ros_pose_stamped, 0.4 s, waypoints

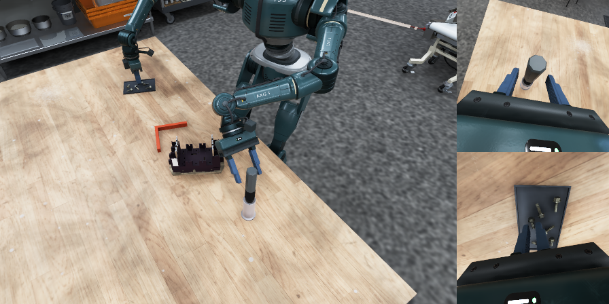R 382 -504 790, -1 0 -100, 48 88 0, 13. L 651 300 956, 30 64 -71, 91 -42 1, 56. Base. Camera 1113 580 1654, -53 -40 -75, -60 80 0
right_pose: {position: {x: 0.3823, y: -0.5042, z: 0.7899}, orientation: {x: -0.247, y: -0.969, z: 0.002, w: 0.002}}
right_gripper: {position: 0.0131}
left_pose: {position: {x: 0.6507, y: 0.3003, z: 0.9558}, orientation: {x: -0.777, y: -0.500, z: -0.324, w: 0.202}}
left_gripper: {position: 0.0558}
base: {forward: 0.0000, left: 0.0000, turn_left: 0.000}

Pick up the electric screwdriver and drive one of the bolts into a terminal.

right_pose: {position: {x: 0.3823, y: -0.5043, z: 0.7765}, orientation: {x: -0.248, y: -0.969, z: 0.002, w: 0.002}}
left_pose: {position: {x: 0.6585, y: 0.3203, z: 0.9356}, orientation: {x: -0.777, y: -0.498, z: -0.327, w: 0.205}}
